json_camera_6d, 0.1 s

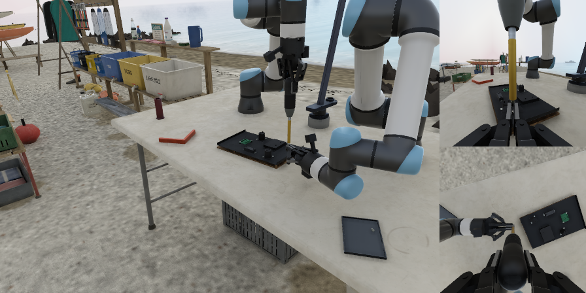R 231 -202 1053, 5 91 41, -39 -36 85, 36. L 253 11 1133, -39 -36 85, 92 -21 33, 2. Camera 590, -6 -91 -41
{"right": {"position": [0.231, -0.202, 1.053], "rotation": [-0.921, 0.202, -0.334, -0.387, -0.361, 0.849], "gripper": 0.036}, "left": {"position": [0.253, 0.011, 1.133], "rotation": [-0.059, -0.908, -0.415, 0.919, -0.212, 0.333], "gripper": 0.002}}

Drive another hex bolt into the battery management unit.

{"right": {"position": [0.231, -0.199, 1.055], "rotation": [-0.921, 0.202, -0.334, -0.387, -0.360, 0.849], "gripper": 0.021}, "left": {"position": [0.253, 0.011, 1.133], "rotation": [-0.059, -0.908, -0.415, 0.919, -0.212, 0.333], "gripper": 0.003}}
